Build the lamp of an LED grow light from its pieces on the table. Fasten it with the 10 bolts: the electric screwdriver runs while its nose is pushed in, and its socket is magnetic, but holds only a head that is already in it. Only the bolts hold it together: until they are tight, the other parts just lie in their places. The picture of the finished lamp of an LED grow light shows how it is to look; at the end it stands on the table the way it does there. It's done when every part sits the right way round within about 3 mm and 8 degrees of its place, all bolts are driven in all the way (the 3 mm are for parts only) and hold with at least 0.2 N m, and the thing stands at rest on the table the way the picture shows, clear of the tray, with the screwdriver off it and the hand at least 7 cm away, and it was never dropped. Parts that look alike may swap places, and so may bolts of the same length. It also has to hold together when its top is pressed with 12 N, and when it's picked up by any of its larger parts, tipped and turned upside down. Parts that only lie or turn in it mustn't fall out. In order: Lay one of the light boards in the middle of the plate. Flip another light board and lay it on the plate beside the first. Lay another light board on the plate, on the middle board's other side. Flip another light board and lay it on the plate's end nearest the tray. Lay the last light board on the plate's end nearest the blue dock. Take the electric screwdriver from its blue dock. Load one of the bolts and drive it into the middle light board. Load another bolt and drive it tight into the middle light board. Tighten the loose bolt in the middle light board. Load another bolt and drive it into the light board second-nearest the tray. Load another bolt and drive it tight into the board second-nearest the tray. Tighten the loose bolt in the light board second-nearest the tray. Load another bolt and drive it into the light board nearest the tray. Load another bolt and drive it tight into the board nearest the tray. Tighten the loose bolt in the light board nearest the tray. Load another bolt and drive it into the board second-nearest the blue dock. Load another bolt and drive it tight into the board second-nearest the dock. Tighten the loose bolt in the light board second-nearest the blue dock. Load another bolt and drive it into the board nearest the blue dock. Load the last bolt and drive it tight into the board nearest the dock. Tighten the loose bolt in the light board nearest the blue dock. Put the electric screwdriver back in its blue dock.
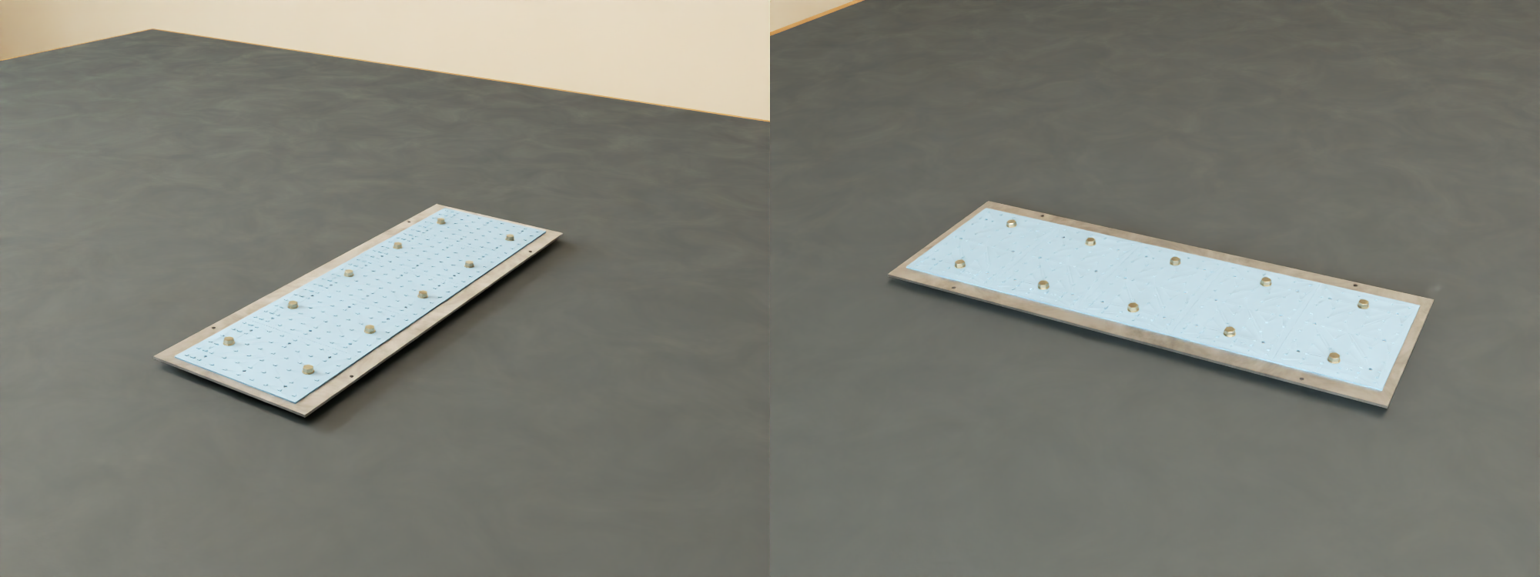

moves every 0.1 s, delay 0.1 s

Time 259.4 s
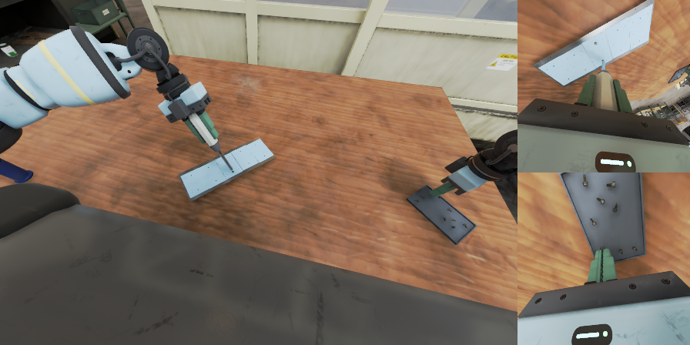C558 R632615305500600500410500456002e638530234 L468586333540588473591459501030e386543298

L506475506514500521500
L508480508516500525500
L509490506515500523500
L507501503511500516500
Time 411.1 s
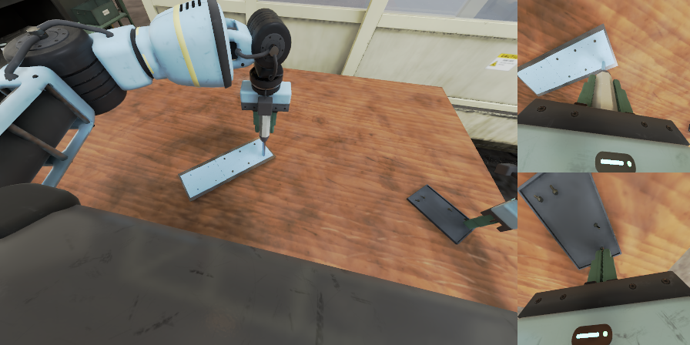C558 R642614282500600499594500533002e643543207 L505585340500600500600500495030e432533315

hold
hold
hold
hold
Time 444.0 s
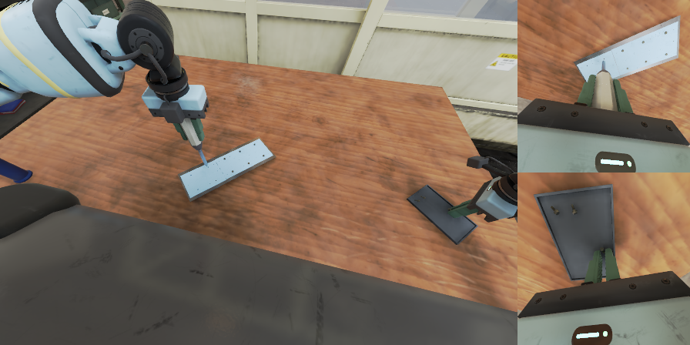C558 R640617291500600499579500561008e642547215 L460580327500600500600500495030e388531299

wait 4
R500501500500500500492
hold
hold
R500499500
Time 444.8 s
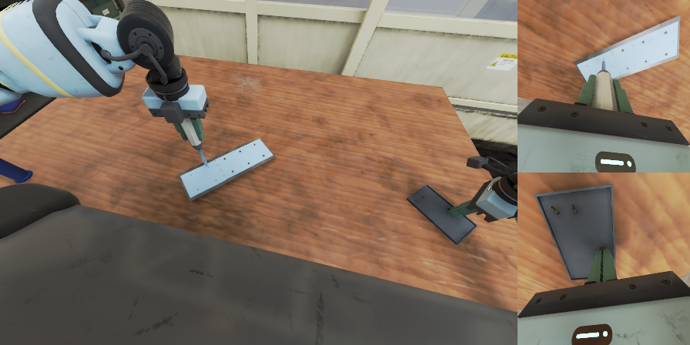C558 R640617291500600499579500561002e642547216 L460580327500600500600500495030e388532299

R500497500
R500494501
R501492501
R501494500
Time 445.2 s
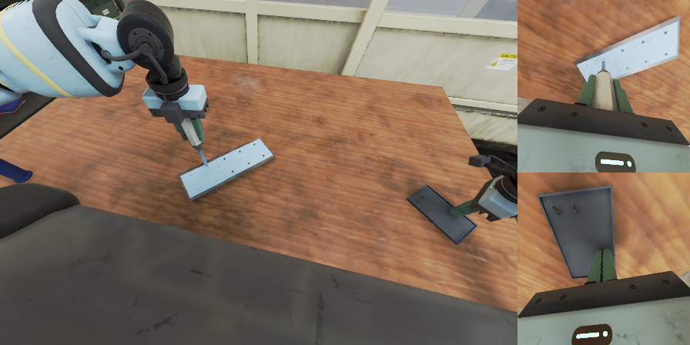C558 R640615291500600499579500561002e642546215 L459580327500600500600500495030e388532299

hold
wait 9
R500499500
hold
hold
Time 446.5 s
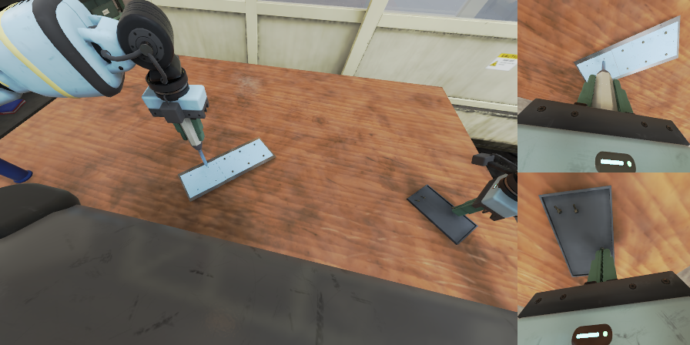C558 R640614291500600499579500561002e642546215 L459580327500600500600500495030e388531299

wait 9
L500501501
L500505502e500499500
L500508503
L500505502
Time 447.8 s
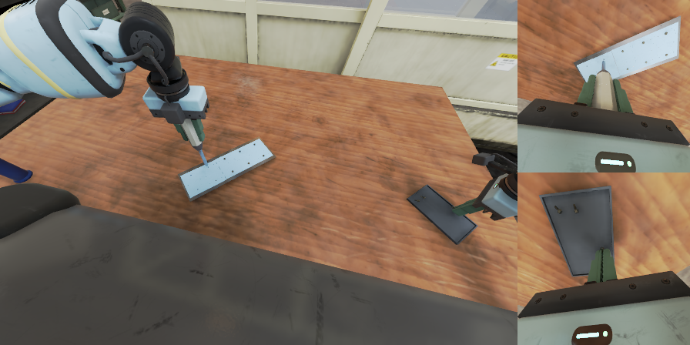C558 R640614291500600499579500561002e642546215 L460581327500600500600500495030e388532299

hold
L500499500
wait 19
L500500500
L500502500
L500503500
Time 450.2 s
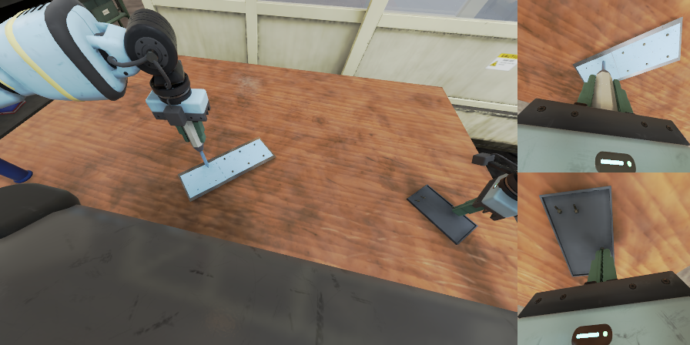C558 R640614291500600499579500561002e642546215 L459583328500600500600500495030e388532299

hold
L500500500
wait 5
L500500501
L500501501
